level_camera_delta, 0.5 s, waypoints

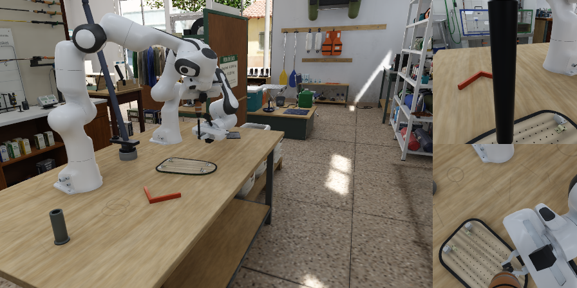R -95 258 1443, -23 82 53, 92 1 38, 33. L -90 448 1453, -63 15 -76, -77 0 64, 2. Camera 605, -1 32 95, 100 2 0

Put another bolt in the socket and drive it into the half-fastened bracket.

R499507498500500500490 L500498500500500500498
